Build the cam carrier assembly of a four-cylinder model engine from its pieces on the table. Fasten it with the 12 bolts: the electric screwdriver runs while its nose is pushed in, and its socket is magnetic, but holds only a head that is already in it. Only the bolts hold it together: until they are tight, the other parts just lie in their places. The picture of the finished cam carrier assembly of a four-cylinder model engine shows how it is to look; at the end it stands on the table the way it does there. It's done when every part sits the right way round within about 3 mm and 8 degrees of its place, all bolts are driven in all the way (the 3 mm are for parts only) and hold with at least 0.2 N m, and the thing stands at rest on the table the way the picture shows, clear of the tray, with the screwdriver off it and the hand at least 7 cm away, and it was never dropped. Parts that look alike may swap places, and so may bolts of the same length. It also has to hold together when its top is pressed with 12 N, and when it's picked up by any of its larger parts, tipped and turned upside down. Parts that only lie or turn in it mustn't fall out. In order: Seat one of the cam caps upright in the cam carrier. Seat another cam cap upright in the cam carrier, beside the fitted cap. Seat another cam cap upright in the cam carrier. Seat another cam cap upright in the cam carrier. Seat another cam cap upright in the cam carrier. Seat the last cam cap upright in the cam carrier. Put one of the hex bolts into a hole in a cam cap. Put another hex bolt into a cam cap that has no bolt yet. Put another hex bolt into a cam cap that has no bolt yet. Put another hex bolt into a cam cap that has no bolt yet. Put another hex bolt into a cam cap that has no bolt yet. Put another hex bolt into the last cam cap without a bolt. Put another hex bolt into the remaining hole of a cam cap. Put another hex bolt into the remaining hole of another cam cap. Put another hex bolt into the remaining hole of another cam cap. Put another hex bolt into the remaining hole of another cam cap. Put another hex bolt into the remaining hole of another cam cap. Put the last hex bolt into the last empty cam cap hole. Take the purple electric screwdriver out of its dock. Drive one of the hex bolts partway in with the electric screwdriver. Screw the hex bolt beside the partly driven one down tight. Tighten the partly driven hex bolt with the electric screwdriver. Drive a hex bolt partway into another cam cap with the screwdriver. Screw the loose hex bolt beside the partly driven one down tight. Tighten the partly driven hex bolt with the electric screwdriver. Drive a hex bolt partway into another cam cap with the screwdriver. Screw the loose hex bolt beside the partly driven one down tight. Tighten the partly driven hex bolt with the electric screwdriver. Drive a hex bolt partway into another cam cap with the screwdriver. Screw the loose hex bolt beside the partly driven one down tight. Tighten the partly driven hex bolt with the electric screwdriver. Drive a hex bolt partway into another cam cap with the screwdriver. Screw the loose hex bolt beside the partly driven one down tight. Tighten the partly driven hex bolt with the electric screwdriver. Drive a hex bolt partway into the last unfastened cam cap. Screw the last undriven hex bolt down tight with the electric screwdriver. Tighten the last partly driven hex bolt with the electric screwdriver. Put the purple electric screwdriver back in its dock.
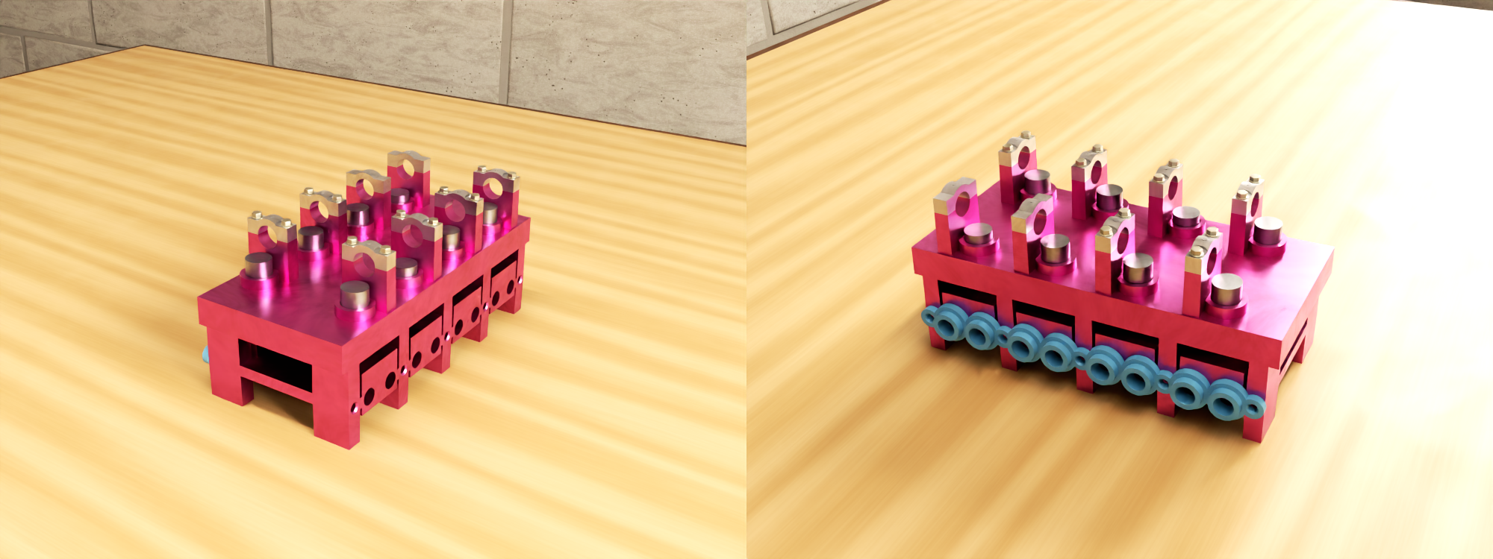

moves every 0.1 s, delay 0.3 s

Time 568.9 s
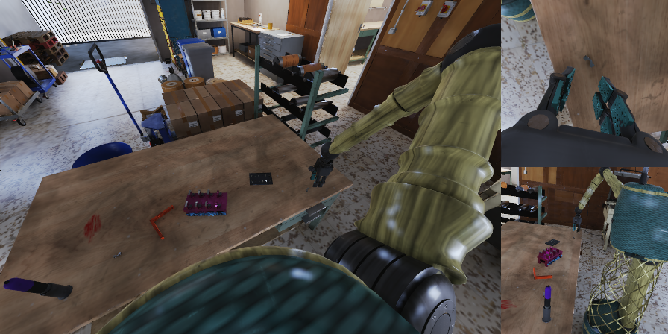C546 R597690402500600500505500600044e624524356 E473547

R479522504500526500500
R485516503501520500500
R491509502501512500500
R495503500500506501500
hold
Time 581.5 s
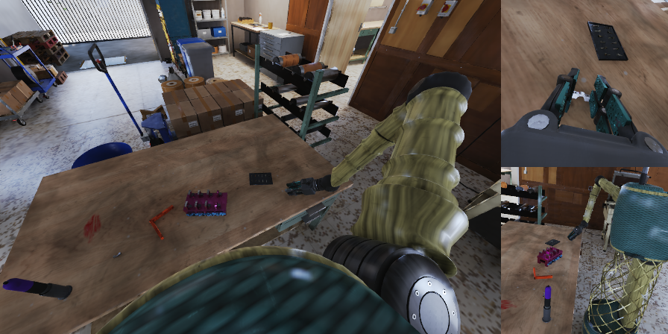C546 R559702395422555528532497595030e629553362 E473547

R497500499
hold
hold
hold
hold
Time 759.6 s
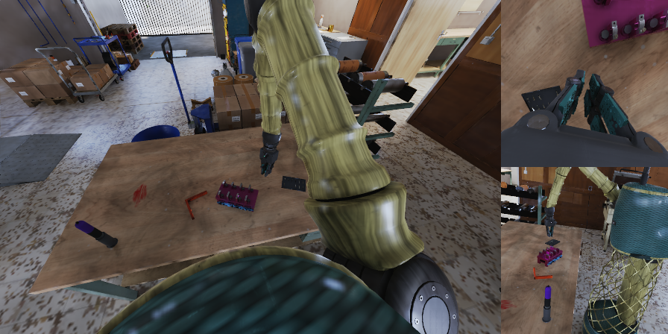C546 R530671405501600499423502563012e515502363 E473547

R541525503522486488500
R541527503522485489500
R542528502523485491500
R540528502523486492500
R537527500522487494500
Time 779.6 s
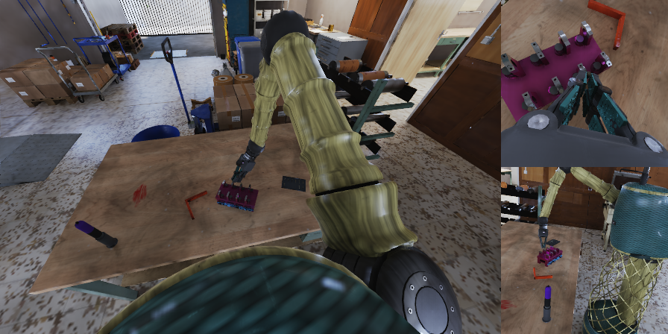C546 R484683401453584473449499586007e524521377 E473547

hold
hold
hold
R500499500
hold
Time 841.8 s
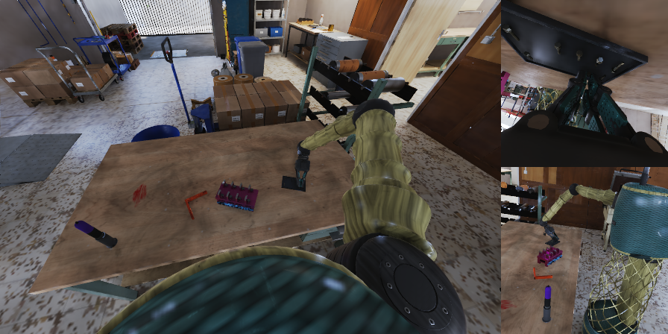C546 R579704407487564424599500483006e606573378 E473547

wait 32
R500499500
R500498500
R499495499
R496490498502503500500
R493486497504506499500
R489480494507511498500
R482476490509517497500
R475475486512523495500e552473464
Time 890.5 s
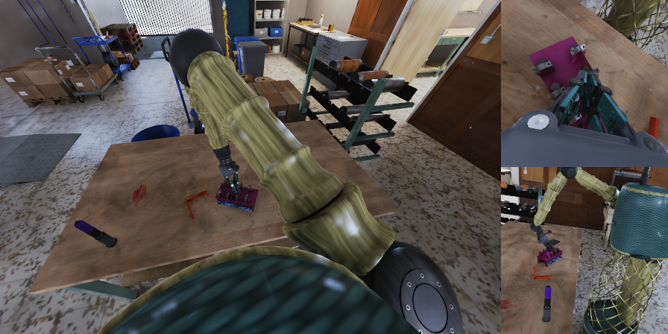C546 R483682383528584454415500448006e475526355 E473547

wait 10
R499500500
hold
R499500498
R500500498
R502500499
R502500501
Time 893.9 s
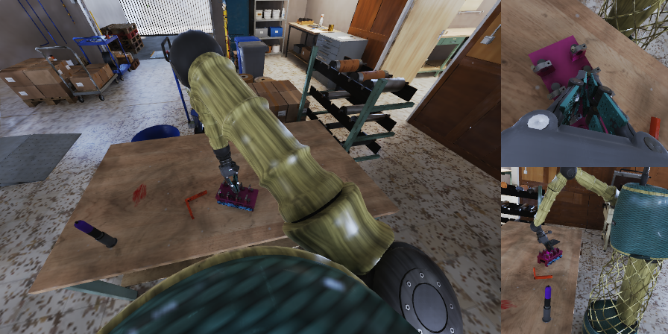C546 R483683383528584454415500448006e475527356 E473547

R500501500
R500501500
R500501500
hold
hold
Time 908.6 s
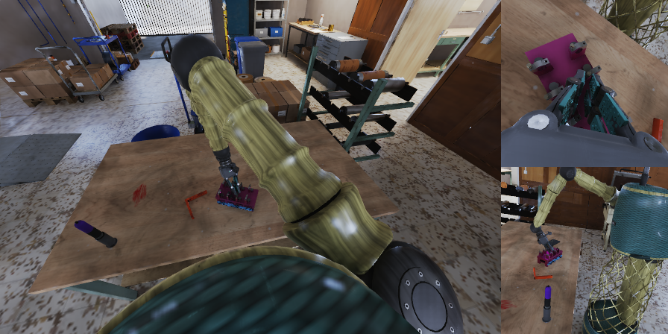C546 R483685383528584454415500448012e474529356 E473547

R505482502502496502500
R509480505504492503500
R516482508507486505500
R523484511509479508500
R531486513511473511500
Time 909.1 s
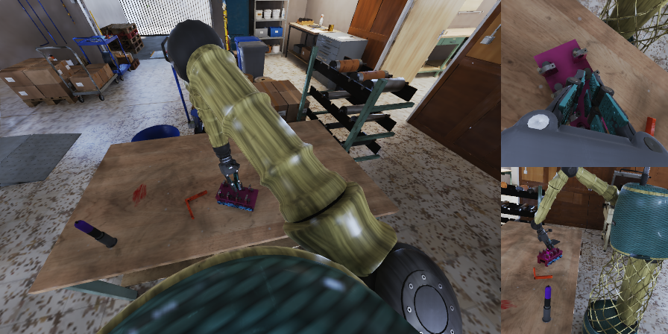C546 R485677384528586458418500443012e476520353 E473547

R537486516512470514500
R539489515510470516500
R537494512508471516500e563474517
R534499511506473515500
R530502510504476514500e570492522
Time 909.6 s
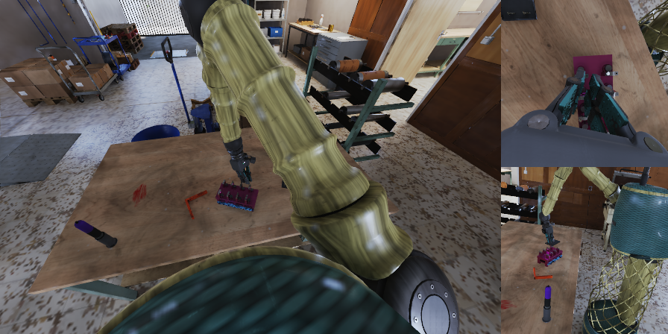C546 R503670392518598491459499409012e494502354 E473547

R528505509503478514500e573499522
R528507509502479513500
R527508508501481512500e580510520
R526509507499482511500
R525510507499482511500e579520512
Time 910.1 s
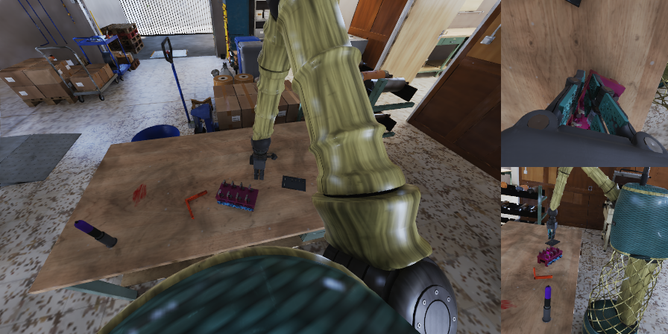C546 R518671397496600500497499400012e534498365 E473547

R524510507498482511500
R524511508497482511500
R524512508496481511500
R525512509496481511500
R528513511494480511500
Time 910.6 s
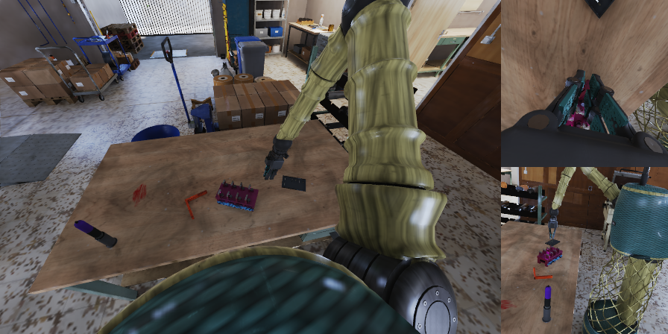C546 R531677401477597492531499405012e575510371 E473547

R531514512492477512500
R534516513491476512500
R534517515490476511500e526552504
R532518516489477510500
R530518516489477509500
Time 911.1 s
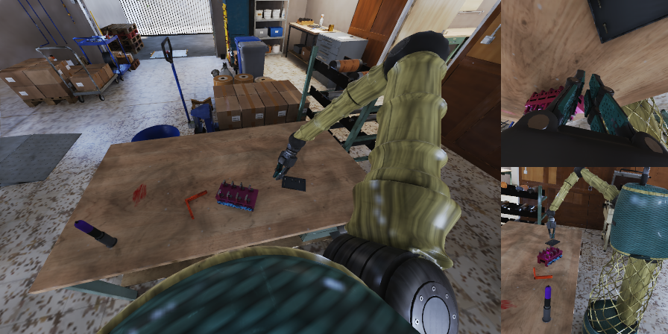C546 R547684407465588468566499425012e609535370 E473547

R530518515488477508500
R528517515488477506500
R524517514489480505500
R518515512491484503500
R511512507494489501500
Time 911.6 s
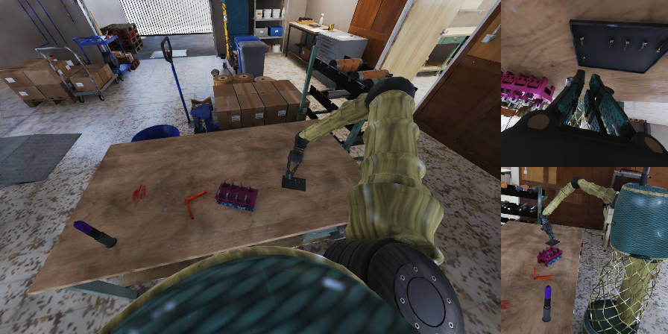C547 R564694416472572436592500460012e604560378 E473547

R503507503
R500504501500498500500
hold
hold
hold
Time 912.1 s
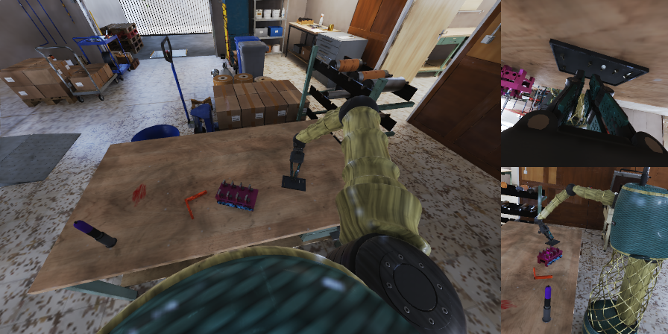C546 R571699420482564425597500476012e595573383 E473547

hold
hold
hold
hold
hold
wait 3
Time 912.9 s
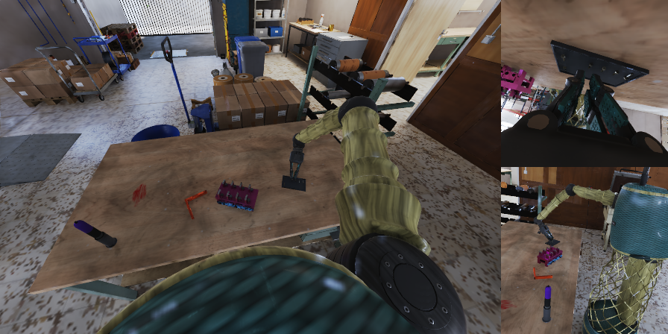C546 R570699420482564426597500477012e595573383 E473547

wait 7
R500502499
R500504499
R499505499
R499506499
R499505499
R500503500
R500502500
R499501500
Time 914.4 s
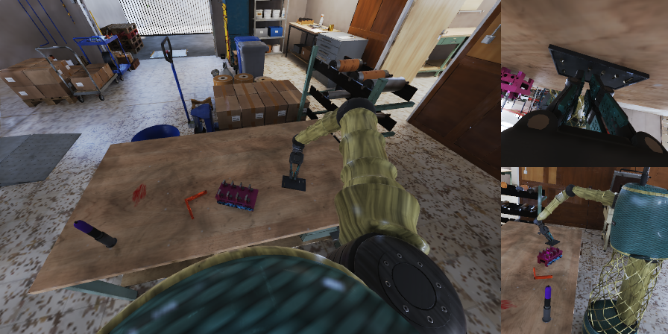C546 R570702420482564425597500477012e594575383 E473547

R499501500
hold
R500501499
hold
hold
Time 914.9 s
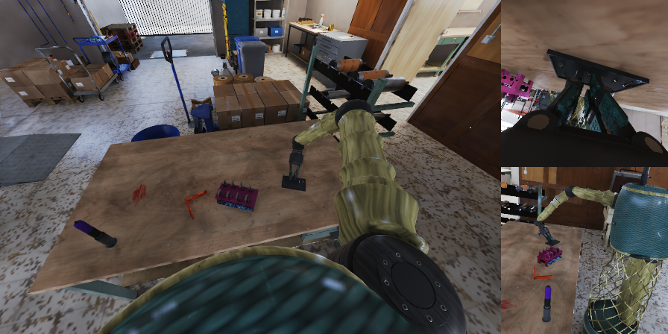C546 R570703420482564426597500477012e593576383 E473547

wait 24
R500499500500500500495
hold
hold
hold
hold
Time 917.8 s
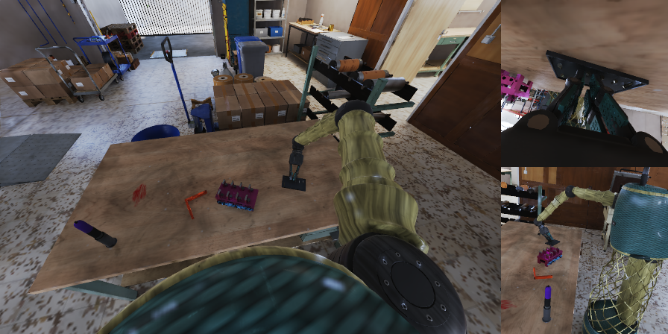C546 R571703420482564426597500477007e593576383 E473547

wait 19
R499498499
R499495499499499500500
R499490499500499498500
R497485499501500497500
R494478497501500493500
R491472495501499489500
R486466495502499484500
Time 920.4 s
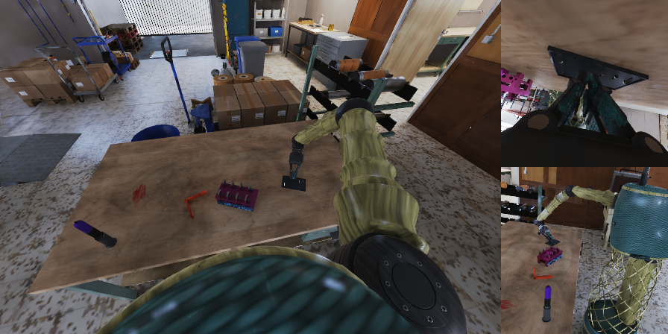C547 R570700420484565426597498477007e594572383 E473547

R482463493504499479500
R478461492506499476500
R475458490508499473500
R472459488511500472500
R467464485514501473500
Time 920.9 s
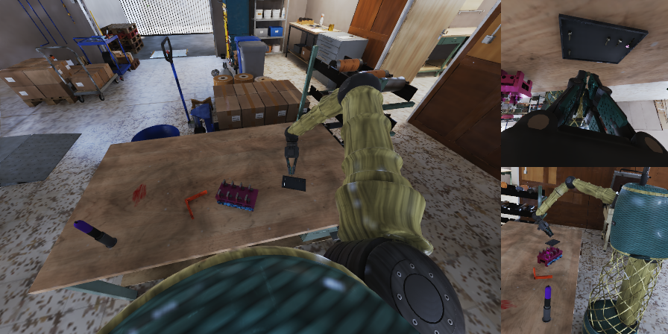C546 R563683416506571430592470477007e585549384 E473547

R462471482517501475500
R458479479520501477500
R455487477523502480500e428460482
R454495475524502484500e445472483
R452500474525502489500e451478483
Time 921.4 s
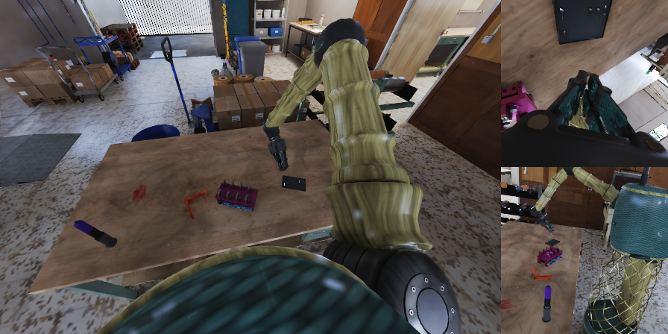C546 R545666408540577450570440461007e551520379 E473547

R450501472526502492500e452480482
R448501471527502495500e449481479
R448501471527503498500e452485478
R452502474526503502500e450487475
R458505477524503505500e449490474
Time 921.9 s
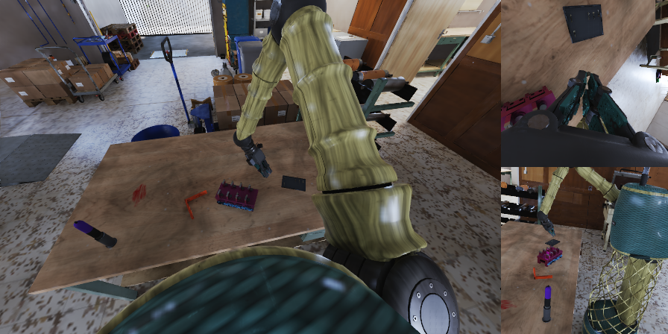C546 R519666394555583487556452432007e522508369 E473547

R463511479521503506500e450497475
R468517483518502507500e445505474
R476521488515502506500
R485521492511502505500e452514478
R492518495507501504500
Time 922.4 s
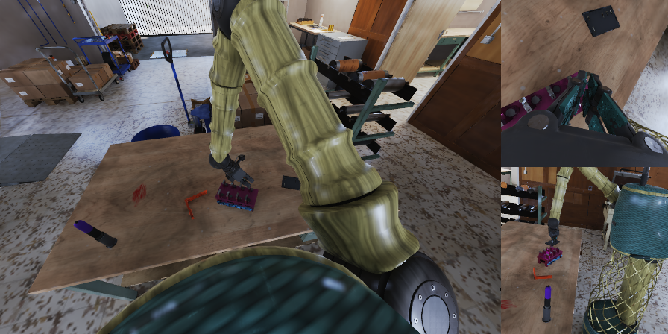C546 R497670383549585520554489417007e494505356 E473547

R497511498
R500506500501500501500
hold
hold
hold
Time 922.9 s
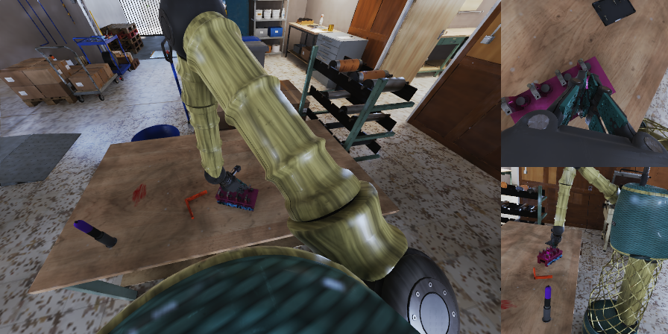C546 R493678380545585529553501415007e478510349 E473547

hold
hold
hold
hold
hold
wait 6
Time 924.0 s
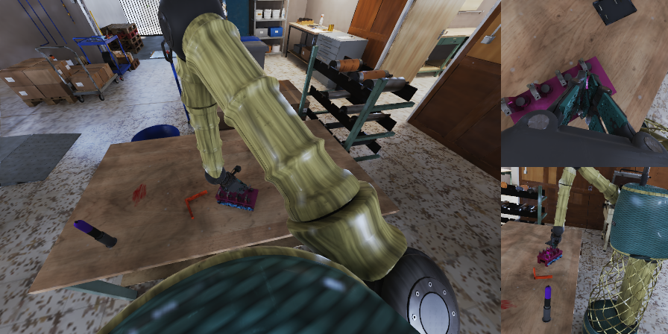C546 R493678380545585529553501415007e478510349 E473547

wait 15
R501500500
R502502501
R503503502
R504503503
R504503503
R503503502
R502503502
R501502502
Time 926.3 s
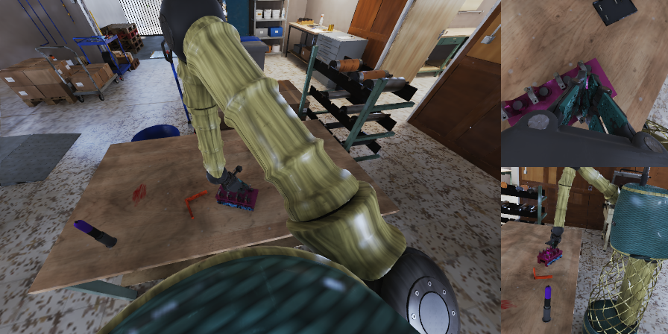C546 R495680381545585529553501415007e478512350 E473547

R501502501
hold
R500501499
hold
R500501500
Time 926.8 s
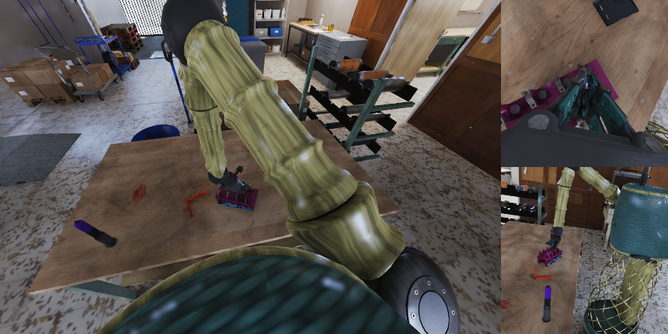C546 R495681382545585529553501415007e478513350 E473547

R500501500
hold
hold
R500501500
hold
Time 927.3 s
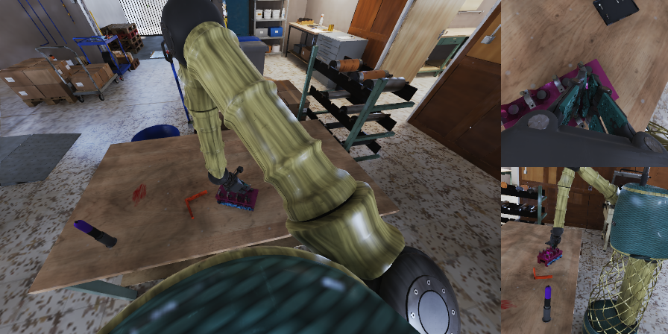C546 R495682382545585529553501415007e477514350 E473547

R500501500
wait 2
R499501500
R499502500e501502502
hold
R500501500
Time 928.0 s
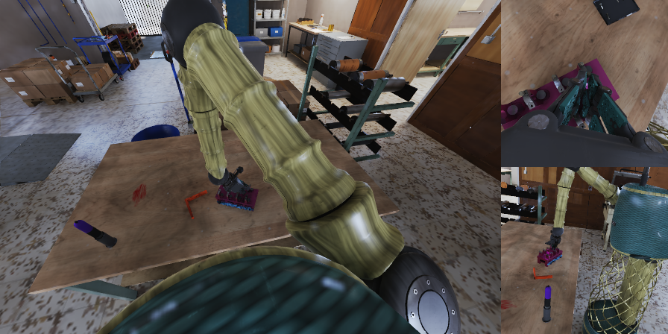C546 R495682382545585529553501415007e477514351 E473547

R500502500
R499502500
R499502500
hold
hold
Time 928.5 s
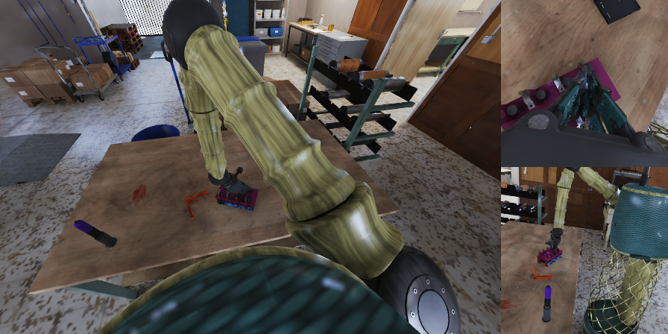C546 R495683382545585529553501415007e477515351 E473547

R500500499
hold
R500501499
R500501500
hold
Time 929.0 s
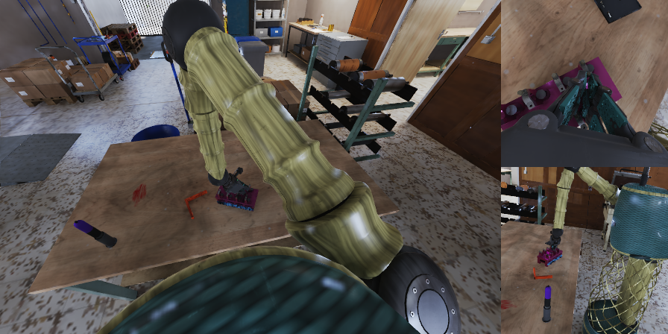C546 R495684382545585529553501415007e477516351 E473547

R500500500
hold
hold
hold
hold
hold
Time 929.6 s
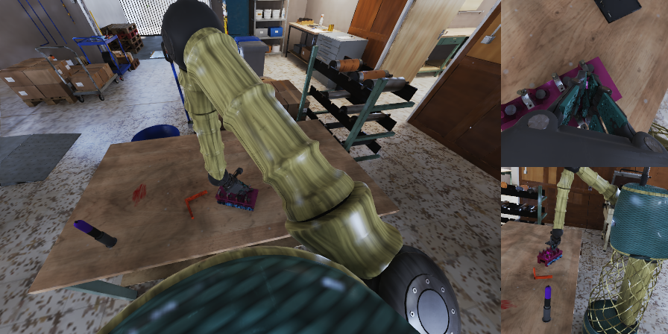C546 R495684382545585529553501415007e477516351 E473547

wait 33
R501501500
hold
R501501500
R501501500
hold
R501501499
hold
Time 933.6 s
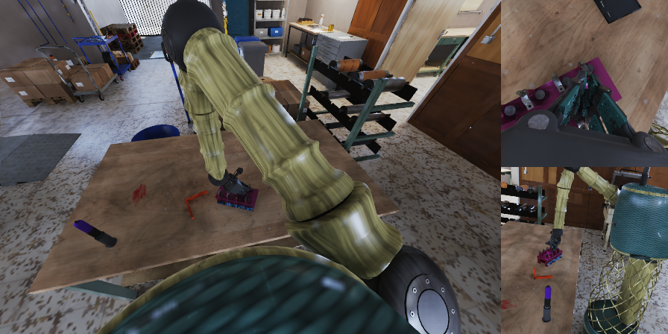C546 R495684382545584529553502415007e477516351 E473547

hold
R500501499
hold
hold
R499501500
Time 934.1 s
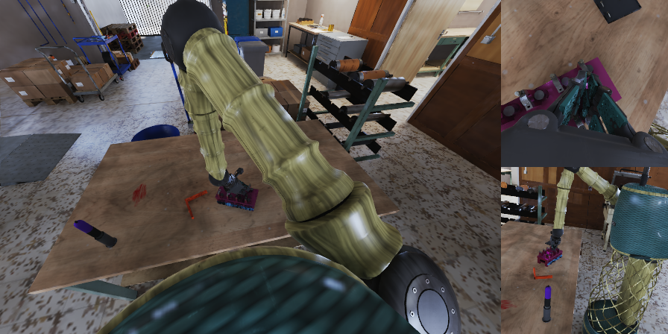C546 R496684382545584530553502415007e476516351 E473547

hold
hold
hold
hold
hold
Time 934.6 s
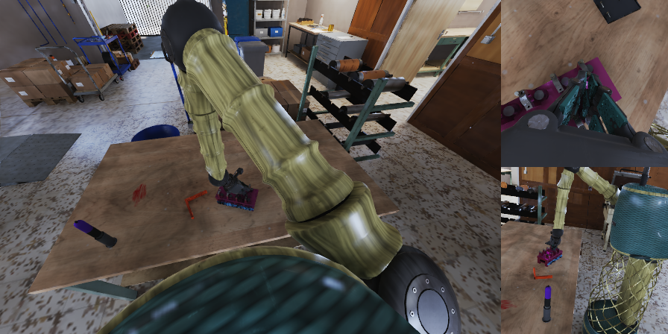C546 R495684382545584529553501415007e476516351 E473547

hold
hold
hold
hold
hold
hold
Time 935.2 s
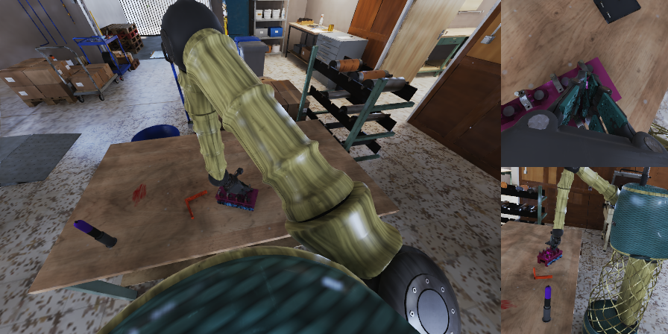C546 R495684382545584529553501415007e476516351 E473547

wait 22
R500501501500500500505
hold
hold
hold
hold
hold
hold
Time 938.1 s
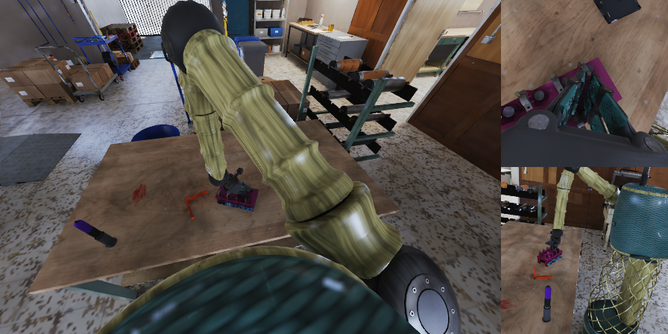C546 R496684382545584529553501415012e476516351 E473547

hold
hold
hold
hold
hold
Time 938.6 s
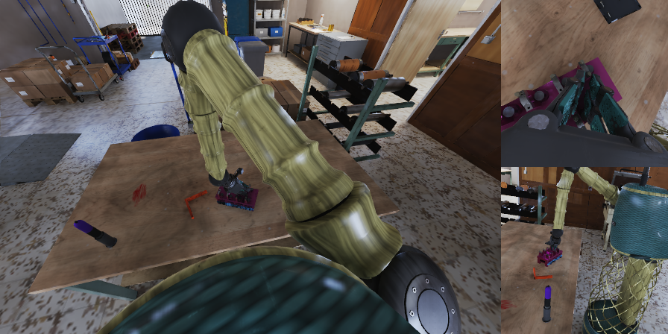C546 R496684383545584529553501415012e476516351 E473547

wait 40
R499499499
R500497499
R500493500
R500488500500499501500
R502483500500499500500
R505479501498499499500
R511478503495498498500
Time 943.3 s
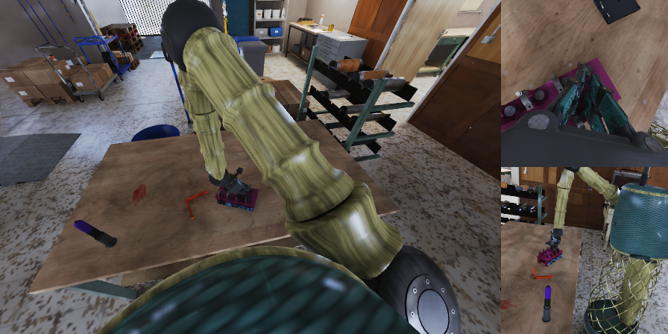C546 R495682382544585530553502415012e477514350 E473547

R521478509492497497500e544480517
R531483513489495495500
R540488516485494494500
R545493516483494495500e572500534
R548496517481495496500
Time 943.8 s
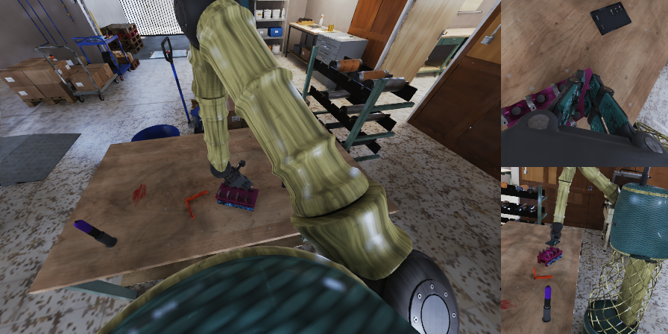C546 R504671386547585523558490419012e494504355 E473547

R550498518480495497500e571509527
R550498519478495498500
R547497519478495500500
R546496519477495502500
R547496519477495505500
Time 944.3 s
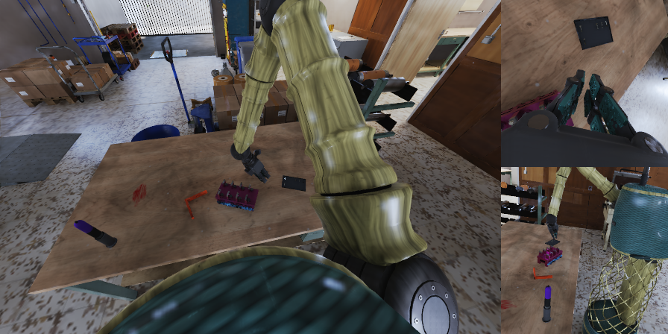C546 R527669394551586500563462432012e534506371 E473547

R547497520476496508500
R546499521476496510500e572533506
R543506520476496513500
R541515519477496517500
R536526517479496520500
